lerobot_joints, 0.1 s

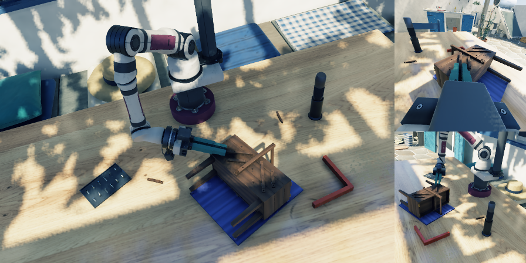R joints 38 47 127 48 91 159, 332 28 133, 40 88 -26, 91 -42 0, 7. Camera 971 -83 947, -67 5 -74, 24 96 -14
{"j1.pos": 38.4, "j2.pos": 47.3, "j3.pos": 127.1, "j4.pos": 47.9, "j5.pos": 90.7, "j6.pos": 158.6, "grip.pos": 9}

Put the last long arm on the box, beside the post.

{"j1.pos": 38.2, "j2.pos": 47.2, "j3.pos": 127.6, "j4.pos": 48.9, "j5.pos": 89.8, "j6.pos": 159.0, "grip.pos": 1}
